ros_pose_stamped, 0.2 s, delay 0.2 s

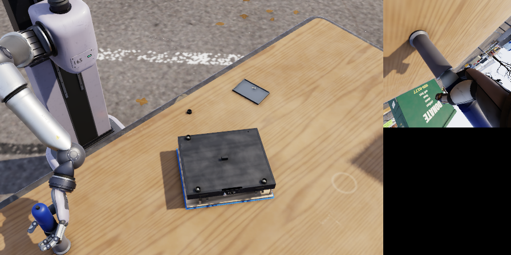R 595 -419 891, -4 -97 -24, 94 5 -34, 34, tips 14 25 106, 17 67 108, 4 77 106, -10 82 102. Base. Camera 1147 -422 1788, -48 43 -77, 66 75 1
pose: {position: {x: 0.5952, y: -0.4194, z: 0.8909}, orientation: {x: 0.460, y: 0.638, z: -0.514, w: 0.343}}
gripper: {position: 0.0340}
thumb: {thumb_x: 0.0138, thumb_y: 0.0254, thumb_z: 0.1061}
index: {index_x: 0.0167, index_y: 0.0668, index_z: 0.1082}
middle: {middle_x: 0.0036, middle_y: 0.0771, middle_z: 0.1055}
ring: {ring_x: -0.0103, ring_y: 0.0823, ring_z: 0.1018}
base: {forward: 0.0000, left: 0.0000, turn_left: 0.000}

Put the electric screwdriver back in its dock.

pose: {position: {x: 0.5952, y: -0.3907, z: 0.9048}, orientation: {x: 0.527, y: 0.556, z: -0.486, w: 0.422}}
gripper: {position: 0.0712}
thumb: {thumb_x: 0.0117, thumb_y: -0.0095, thumb_z: 0.1018}
index: {index_x: 0.0181, index_y: 0.0793, index_z: 0.1050}
middle: {middle_x: 0.0036, middle_y: 0.0769, middle_z: 0.1052}
ring: {ring_x: -0.0114, ring_y: 0.0771, ring_z: 0.1020}
